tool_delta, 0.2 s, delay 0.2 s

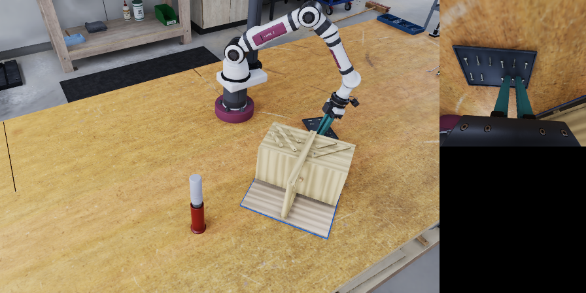R 413 863 1047, -27 96 -5, 19 0 -98, 11. Camera 880, 1 67 74, 100 -1 0

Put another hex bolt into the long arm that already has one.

R499500497500500500489
